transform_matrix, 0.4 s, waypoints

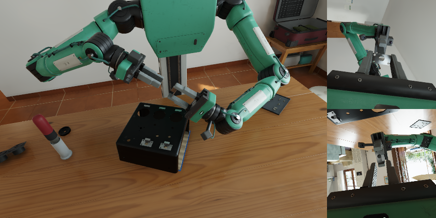R 478 -157 305, 37 78 -50, -90 43 0, 22. L 506 -109 272, -37 -78 50, 19 46 87, 39. Camera 963 -194 624, -74 7 -67, 16 98 -8
right matrix: -0.219 -0.903 0.370 0.478 -0.450 0.430 0.783 -0.157 -0.866 0.004 -0.500 0.305; gripper: 0.022
left matrix: 0.909 0.194 -0.369 0.506 -0.417 0.462 -0.783 -0.109 0.019 0.866 0.500 0.272; gripper: 0.039

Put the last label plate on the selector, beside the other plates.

right matrix: -0.222 -0.889 0.401 0.495 -0.456 0.458 0.763 -0.116 -0.862 -0.013 -0.507 0.282
left matrix: 0.907 0.215 -0.362 0.507 -0.421 0.468 -0.777 -0.109 0.003 0.857 0.515 0.272; gripper: 0.029
